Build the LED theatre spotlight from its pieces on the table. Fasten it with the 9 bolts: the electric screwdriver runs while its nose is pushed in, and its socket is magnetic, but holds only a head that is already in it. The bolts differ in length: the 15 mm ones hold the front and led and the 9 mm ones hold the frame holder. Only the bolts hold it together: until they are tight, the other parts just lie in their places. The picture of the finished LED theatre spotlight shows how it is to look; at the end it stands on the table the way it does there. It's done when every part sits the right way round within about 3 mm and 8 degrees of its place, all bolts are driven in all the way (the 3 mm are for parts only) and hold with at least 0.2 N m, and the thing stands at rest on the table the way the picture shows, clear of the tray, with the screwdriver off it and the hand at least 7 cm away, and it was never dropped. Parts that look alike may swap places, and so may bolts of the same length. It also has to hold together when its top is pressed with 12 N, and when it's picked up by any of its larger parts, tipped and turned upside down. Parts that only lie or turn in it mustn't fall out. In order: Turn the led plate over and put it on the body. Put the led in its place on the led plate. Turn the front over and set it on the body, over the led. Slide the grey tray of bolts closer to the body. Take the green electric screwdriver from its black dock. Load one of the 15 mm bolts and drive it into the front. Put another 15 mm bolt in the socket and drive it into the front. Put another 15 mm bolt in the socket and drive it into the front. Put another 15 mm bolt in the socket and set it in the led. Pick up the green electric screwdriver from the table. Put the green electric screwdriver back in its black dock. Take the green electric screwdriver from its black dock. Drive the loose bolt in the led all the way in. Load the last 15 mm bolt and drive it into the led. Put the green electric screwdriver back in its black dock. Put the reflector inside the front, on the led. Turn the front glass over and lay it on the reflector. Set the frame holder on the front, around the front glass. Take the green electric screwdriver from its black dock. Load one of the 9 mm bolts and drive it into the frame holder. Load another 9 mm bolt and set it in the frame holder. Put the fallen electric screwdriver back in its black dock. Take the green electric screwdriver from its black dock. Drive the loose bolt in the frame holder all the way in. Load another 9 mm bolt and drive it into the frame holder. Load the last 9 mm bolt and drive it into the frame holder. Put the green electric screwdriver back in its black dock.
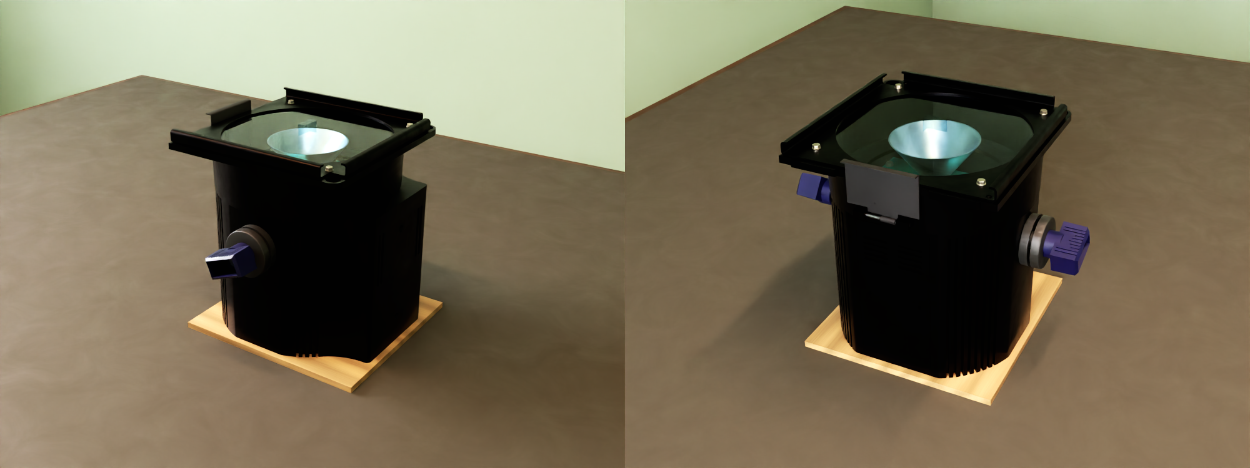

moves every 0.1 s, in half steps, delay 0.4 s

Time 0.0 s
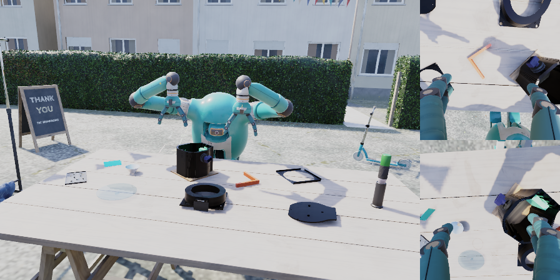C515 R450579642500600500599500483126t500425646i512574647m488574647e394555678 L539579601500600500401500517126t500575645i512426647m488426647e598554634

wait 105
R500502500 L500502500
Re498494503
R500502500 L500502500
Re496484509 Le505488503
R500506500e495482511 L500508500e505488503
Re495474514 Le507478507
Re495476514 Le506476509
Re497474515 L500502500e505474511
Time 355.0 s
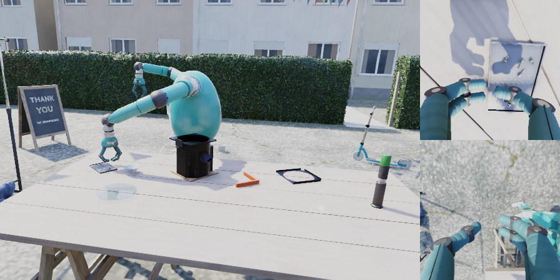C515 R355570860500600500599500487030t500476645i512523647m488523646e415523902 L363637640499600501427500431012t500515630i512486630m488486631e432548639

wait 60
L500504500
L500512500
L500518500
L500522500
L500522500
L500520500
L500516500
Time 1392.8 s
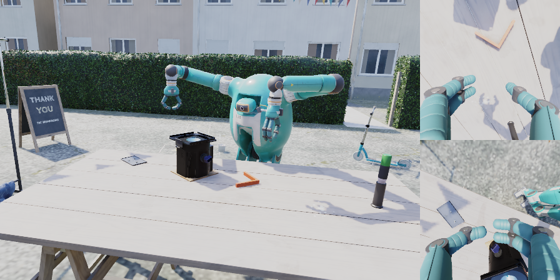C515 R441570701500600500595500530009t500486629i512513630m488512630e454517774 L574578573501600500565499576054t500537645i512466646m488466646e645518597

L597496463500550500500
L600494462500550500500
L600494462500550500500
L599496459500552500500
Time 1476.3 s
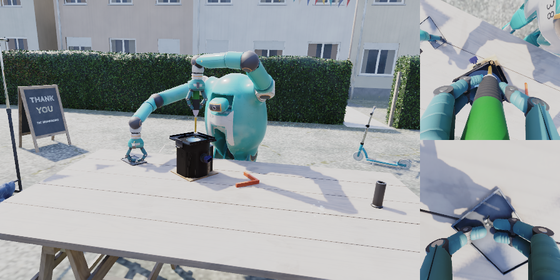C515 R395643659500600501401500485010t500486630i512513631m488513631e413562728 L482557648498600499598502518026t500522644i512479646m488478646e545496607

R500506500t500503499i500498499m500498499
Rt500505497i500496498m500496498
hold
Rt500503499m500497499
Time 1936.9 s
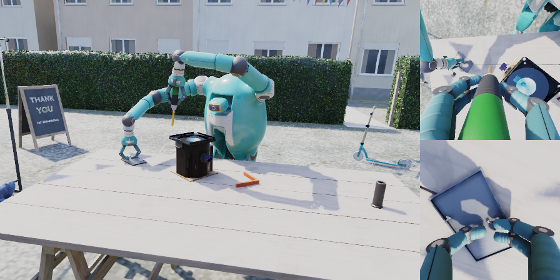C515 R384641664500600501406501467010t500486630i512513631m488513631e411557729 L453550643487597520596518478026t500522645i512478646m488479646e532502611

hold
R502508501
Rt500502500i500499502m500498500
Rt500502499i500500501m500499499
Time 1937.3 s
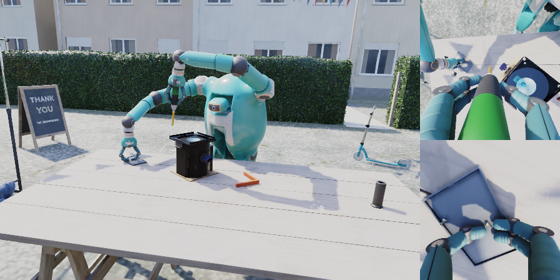C515 R384643664500600501406500467009t500486630i512512630m488513631e411559728 L453550643487597520596518478026t500522645i512478646m488479646e532502611

Rt500503498i500499500m500497499
Rt500505497i500497499m500496498
R504506501i500498500
Rt500503499m500497499
R500500500500500500500t500502500i500499501 L500498500
Ri500498501m500498500
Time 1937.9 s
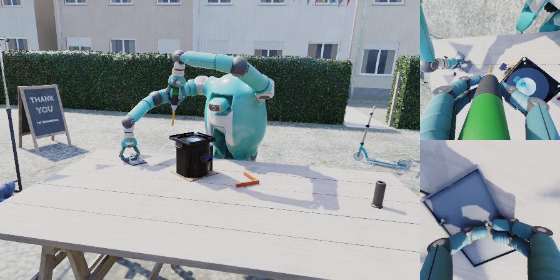C515 R384644664500600500406500467005t500488628i512511629m488511630e411559728 L453551643487597520596518478026t500522645i512478646m488479646e532502611

Rt500502500m500498500
Ri500498500m500498500
Rt500502500i500498500m500498500
Rt500502499i500497499
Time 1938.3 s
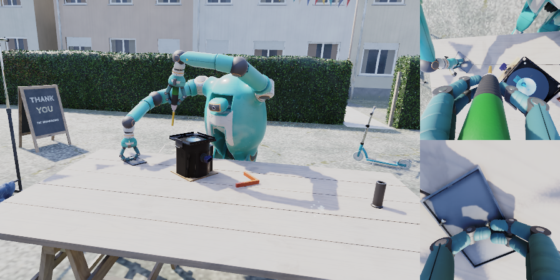C515 R384644664500600500405500467000t500492627i512508628m488507629e411559728 L453551643487597520596518478026t500522645i512478646m488479646e532502611

hold
Rt500503499m500499500
hold
Ri500496499m500499500
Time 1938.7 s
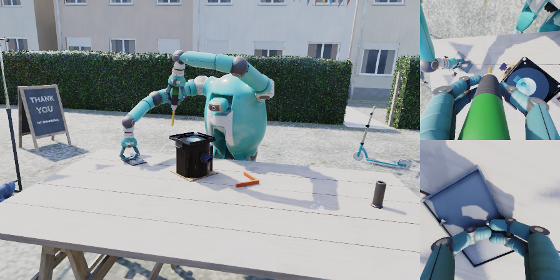C515 R384644664500600500405500467000t500493628i512508629m488505629e411559728 L453550643487597520596518478026t500522645i512478646m488479646e532502611

hold
Rm500498499
Rt500503498
hold
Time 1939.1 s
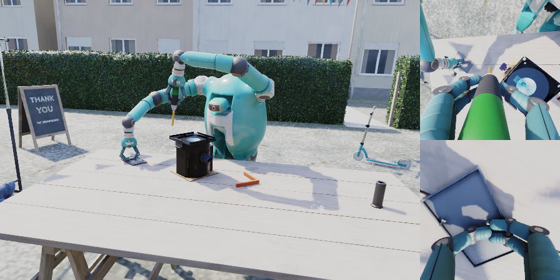C515 R384644664500600500406500467000t500493628i512508629m488505629e411559728 L453551643487597520596518478026t500522645i512478646m488479646e532502611

hold
Ri500495498
hold
hold
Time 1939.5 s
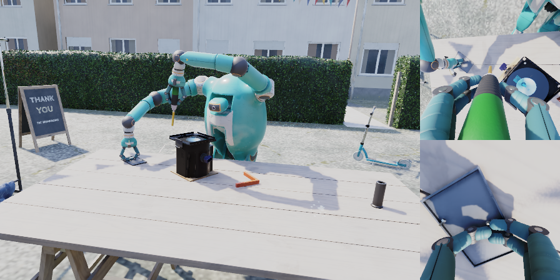C515 R384644664500600500405500467000t500493628i512508630m488504629e411559728 L453551643487597520596518478026t500522645i512478646m488479646e532502611

hold
hold
hold
hold
hold
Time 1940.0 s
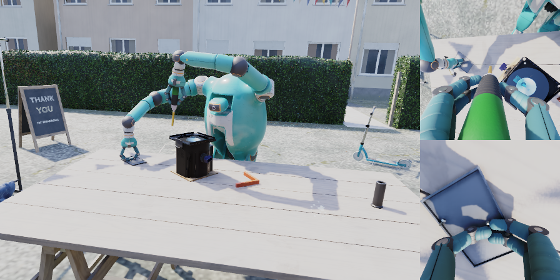C515 R384644663500600500405500467000t500493628i512508630m488504629e411559728 L453551643487597520596518478026t500522645i512478646m488479646e532502611

hold
hold
hold
hold
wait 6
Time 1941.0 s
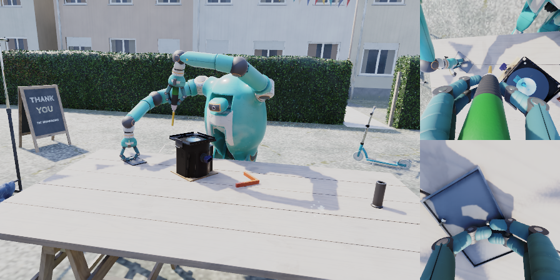C515 R384644663500600500405500467000t500493628i512508630m488504629e411559728 L453551643487597520596518478026t500522645i512478646m488479646e532502611

hold
hold
hold
hold
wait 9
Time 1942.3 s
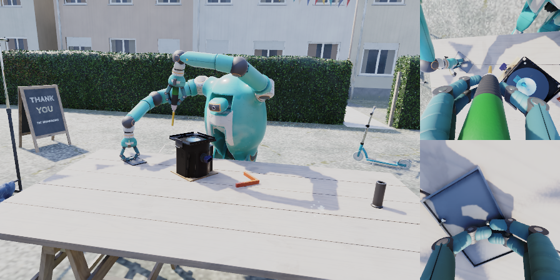C515 R384644663500600500405500467000t500493628i512508630m488504629e411559728 L453551643487597520596518478026t500522645i512478646m488479646e532502611

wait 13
Rt500503499
hold
hold
hold
hold
R500502500i500499500m500499500
Rt500501500
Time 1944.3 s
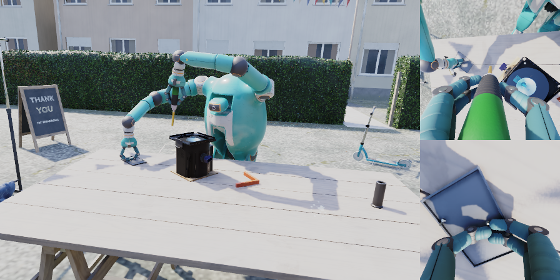C515 R384644663500600500405500467000t500493628i512508630m488504629e411559728 L453551643487597520596518478026t500522645i512478646m488479646e532502611

hold
Rm500499500
hold
hold
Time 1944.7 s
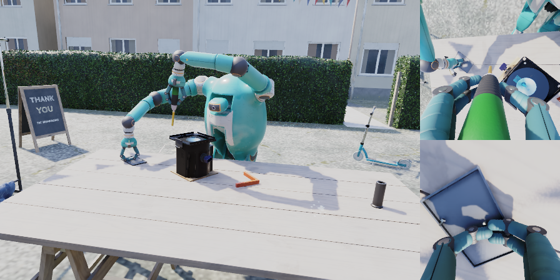C515 R384644664500600500405500467000t500495628i512505629m488504629e411559728 L453551643487597520596518478026t500522645i512478646m488479646e532502611

hold
R500500500
R499496502
R499492502
R500490500
hold
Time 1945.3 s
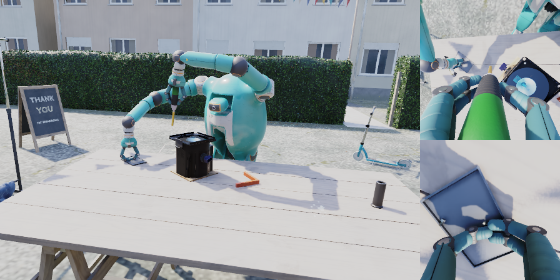C515 R384644664500600500405500467000t500495628i512505629m488504630e411559728 L453551643487597520596518478026t500522645i512478646m488479646e532502611

hold
hold
hold
hold
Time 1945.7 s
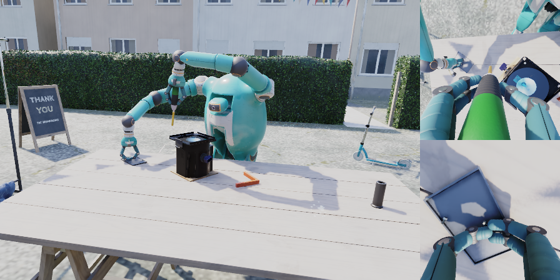C515 R384642664500600500406500467000t500495628i512505629m488504630e411558728 L453550643487597520596518478026t500522645i512478646m488479646e532502611

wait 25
R500496500
R500490500
R507472500491504496500 Lt500479491
R519452501479510488500
R533436501467520477500
R549428503457526468500
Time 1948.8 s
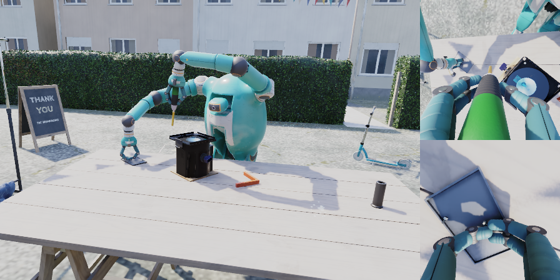C515 R384642664500600500406500467000t500495628i512505629m488504630e411558728 L453551643487597520596518478026t500522645i512478646m488479646e532502611

R564430503451528461500
R575438501450526456500e504496603
R584444498453524452500i500499500
R587446497454524451500
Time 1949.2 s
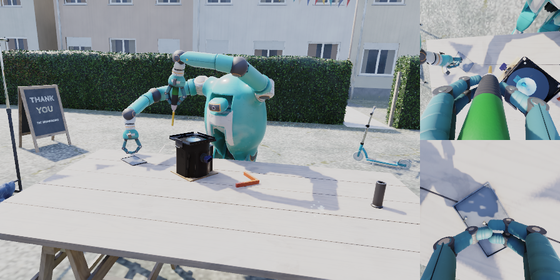C515 R389630663511598481403506477000t500495628i512505629m488504630e408554739 L453551643487597520596518478026t500522644i512478646m488479646e532502611

R587450497456522448500
R586452496456518445500t500502499i500499500m500498500
R587452495457516443500i500498499m500497499
R588452493460512443500t500503498
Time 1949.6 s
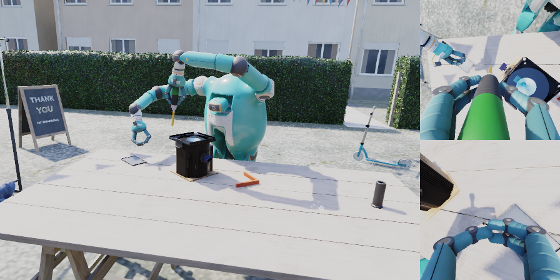C515 R407616662532578446406531489000t500495628i512505629m488504630e409553761 L453551643487597520596518478026t500522644i512478646m488479646e533502611

R588452493460508443500t500504498i500498499m500497498e563610536
R586456496460506445500i500498499e585634525
R569464499469504454500e587622515
R546474500478502468500m500497499
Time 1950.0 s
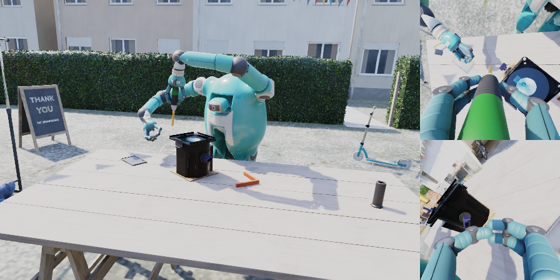C515 R426605661547540421423563487000t500495628i512504629m488504630e415562776 L453551643487597520596518478026t500522644i512478646m488479646e533502611

R524488500488500482500
R510496500
R503502500498500499500t500502499
hold
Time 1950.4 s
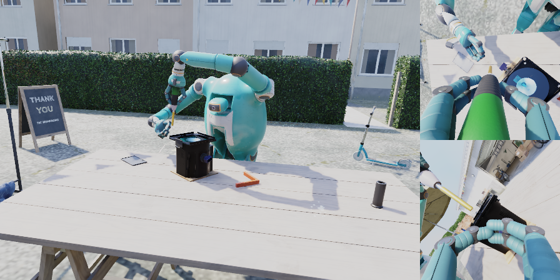C515 R442595660551502414449581471000t500496628i512503629m488504629e430586782 L453550643487597520596518478026t500522644i512478646m488479646e532502611

hold
hold
hold
hold
